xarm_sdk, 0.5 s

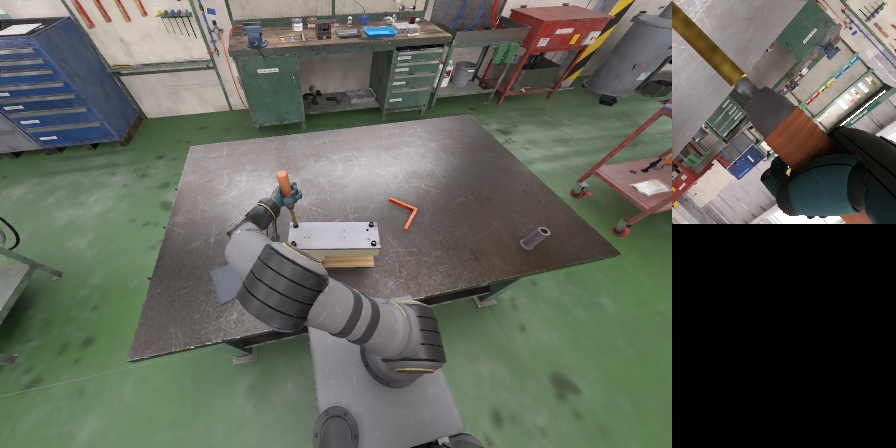R 499 143 1068, 22 -97 -6, 97 22 -3, 0, tips 30 55 86, 17 30 59, 5 29 58. Base. Camera 12 146 1543, 58 -12 -80, -20 -98 0
arm.set_servo_cartesian([498.6, 142.7, 1068.0, -151.5, 86.1, 131.4])
arm.set_gripper_position(0)
arm.move_thumb(30.0, 54.7, 85.8)
arm.move_index(16.6, 30.2, 59.3)
arm.move_middle(4.6, 29.5, 58.4)
base.move(0.0, 0.0, 0.0)

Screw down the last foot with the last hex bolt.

arm.set_servo_cartesian([500.2, 142.4, 1068.6, -153.7, 85.9, 129.2])
arm.move_thumb(28.3, 58.7, 82.6)
arm.move_index(17.9, 38.1, 46.3)
arm.move_middle(4.3, 39.6, 46.6)
base.move(0.0, 0.2, 0.0)
